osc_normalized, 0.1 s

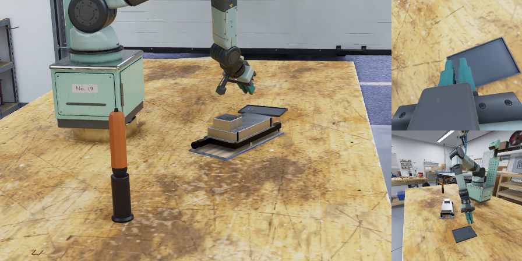R 414 299 78, 25 69 -67, 91 -40 -7, 12. Camera 637 -1728 570, -19 94 -30, 98 19 -2

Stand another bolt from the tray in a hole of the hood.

[0.004, -0.004, -0.006, -0.028, 0.082, -0.070, 0.75]
